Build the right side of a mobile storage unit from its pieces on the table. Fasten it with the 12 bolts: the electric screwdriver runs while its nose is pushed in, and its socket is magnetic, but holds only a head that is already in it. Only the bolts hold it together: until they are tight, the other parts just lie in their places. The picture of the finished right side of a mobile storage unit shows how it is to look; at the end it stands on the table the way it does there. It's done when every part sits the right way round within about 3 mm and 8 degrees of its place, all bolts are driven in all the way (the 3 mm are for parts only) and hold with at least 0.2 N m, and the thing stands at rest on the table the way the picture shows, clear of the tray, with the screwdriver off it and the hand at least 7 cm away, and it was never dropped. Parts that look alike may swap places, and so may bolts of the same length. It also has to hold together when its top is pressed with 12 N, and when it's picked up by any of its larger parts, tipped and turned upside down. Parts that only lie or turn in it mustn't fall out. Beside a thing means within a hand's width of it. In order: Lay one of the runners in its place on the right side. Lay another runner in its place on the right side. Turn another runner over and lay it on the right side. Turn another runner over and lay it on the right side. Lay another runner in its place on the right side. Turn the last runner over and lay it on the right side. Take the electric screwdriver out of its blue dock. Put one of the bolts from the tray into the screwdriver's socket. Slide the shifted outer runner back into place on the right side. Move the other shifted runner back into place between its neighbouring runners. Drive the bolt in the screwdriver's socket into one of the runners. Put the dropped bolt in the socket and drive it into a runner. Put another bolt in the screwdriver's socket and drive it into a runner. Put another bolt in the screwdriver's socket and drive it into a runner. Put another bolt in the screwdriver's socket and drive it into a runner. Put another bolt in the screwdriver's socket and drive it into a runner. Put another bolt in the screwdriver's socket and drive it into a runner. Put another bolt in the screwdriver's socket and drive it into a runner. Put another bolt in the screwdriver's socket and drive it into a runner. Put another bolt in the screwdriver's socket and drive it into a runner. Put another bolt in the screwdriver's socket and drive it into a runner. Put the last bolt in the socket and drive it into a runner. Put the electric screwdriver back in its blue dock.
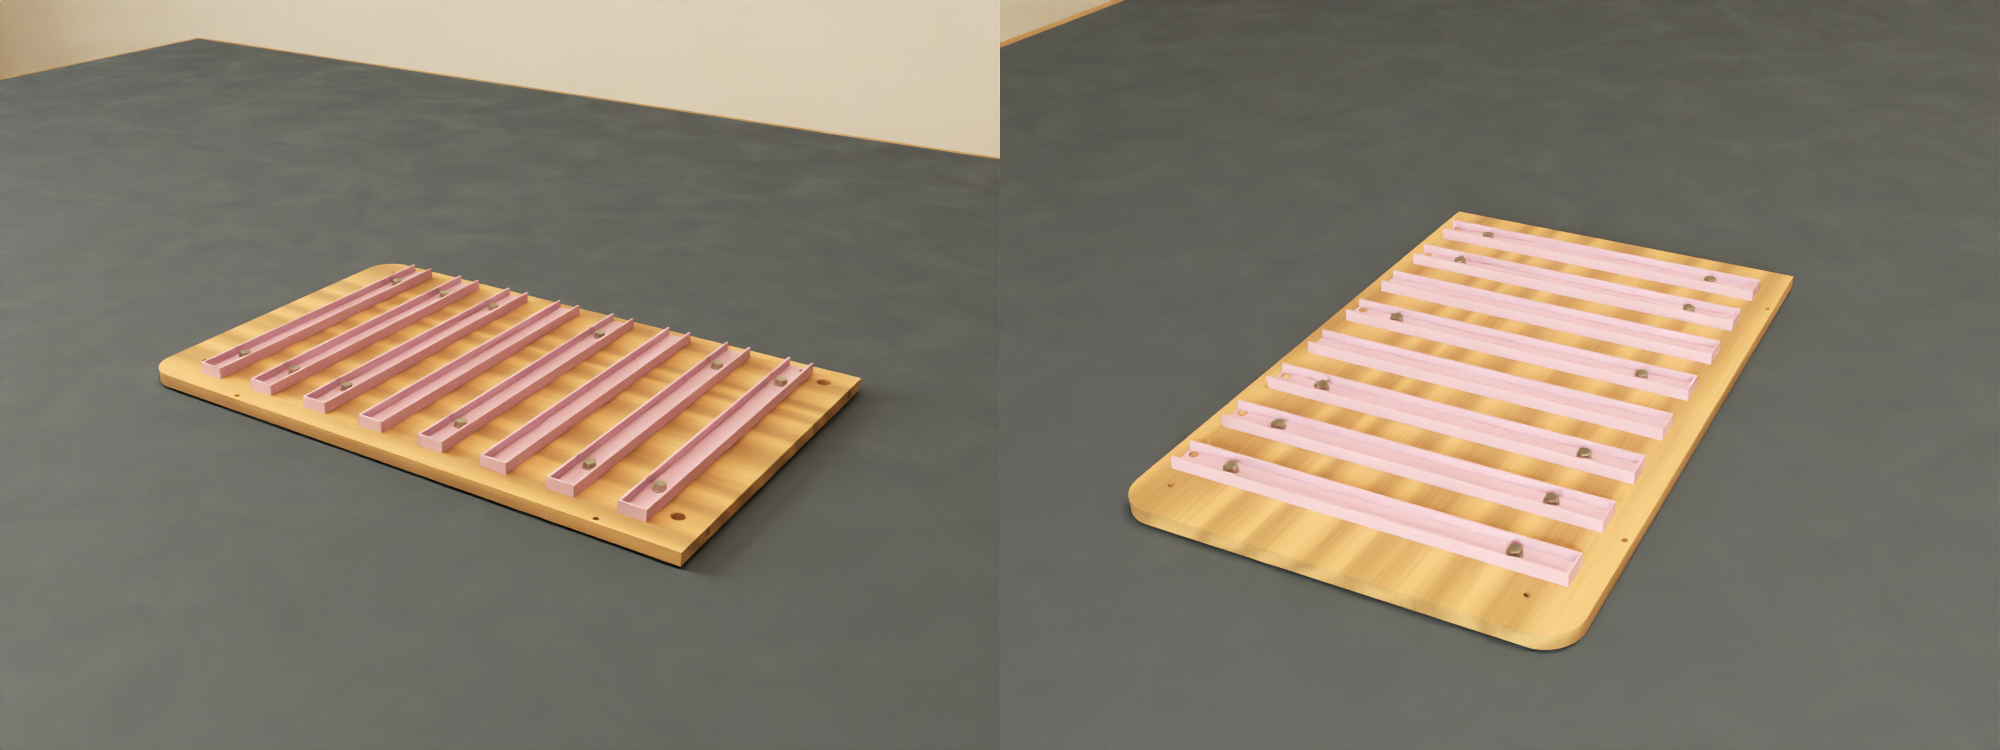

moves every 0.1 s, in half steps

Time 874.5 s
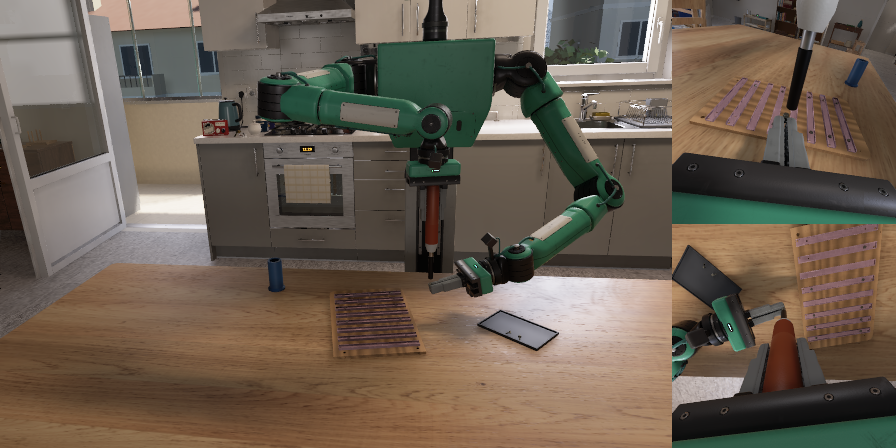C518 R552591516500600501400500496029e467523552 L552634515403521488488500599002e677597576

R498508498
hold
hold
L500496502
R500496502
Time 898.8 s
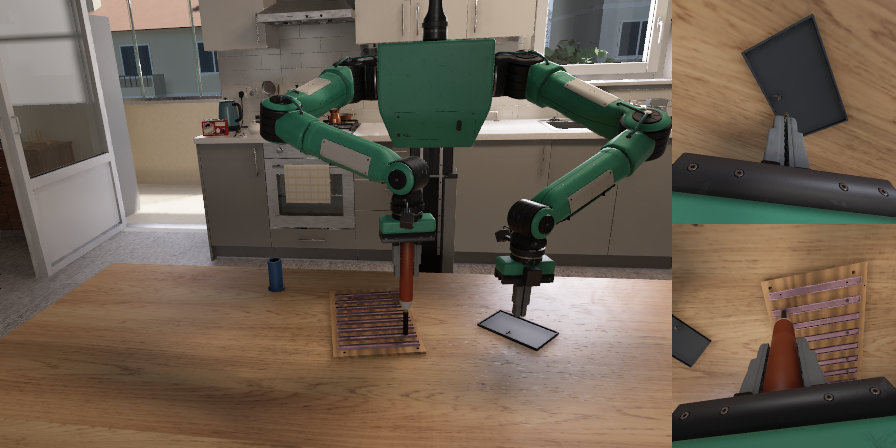C518 R534614493499600500400499496029e467535553 L595638491494600499599506514002e675549533

L464476539507428537500
L462484537512432543500
L462492539514434546500
R498506502 L464494537518438548500
L464496537523440549500
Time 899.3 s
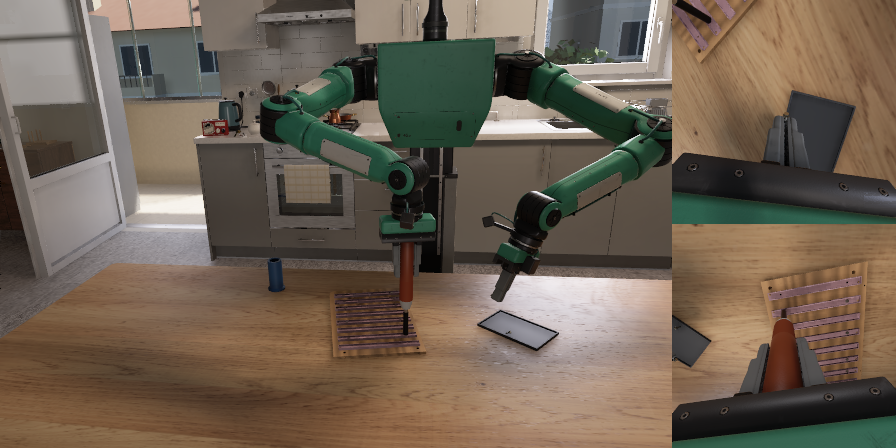C518 R534614493499600500400499496029e467535553 L585634501459591495564533570002e687556543

R499506504 L460498538527444552500
R501506504 L456498540530448554500
L450498539534452555500
L444496538538456556500
R498506502 L437496535541462560500
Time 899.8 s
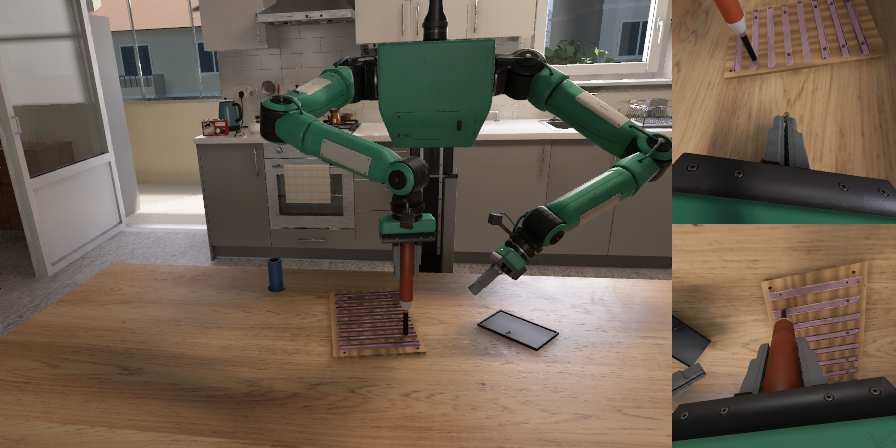C518 R534614493499600500400499496029e467535553 L573634511424564491509524597002e693569556

L430496531539470560500
L421498522529480560500
L417500513516490554500
L432502506505494538500
L454500502500498520500
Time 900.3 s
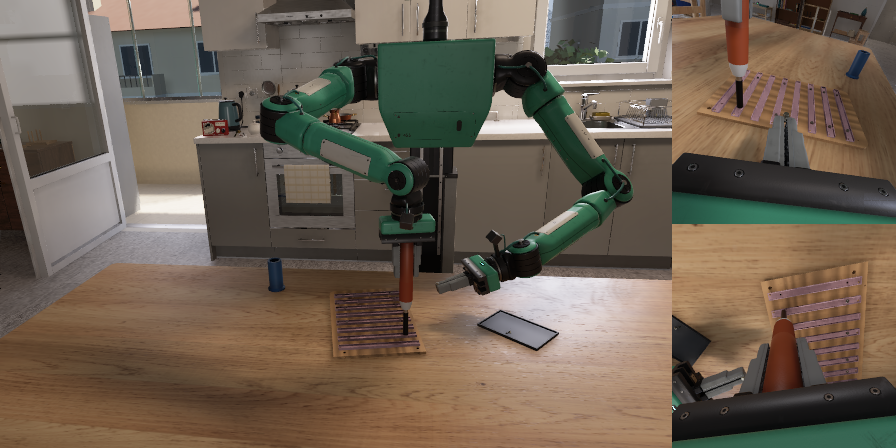C518 R534614493500600500400500496029e467535553 L554634515404524488488500599002e680596575

R500506502 L478498500
L492498501
R501506504 L498500502500500500500
R501506504
hold
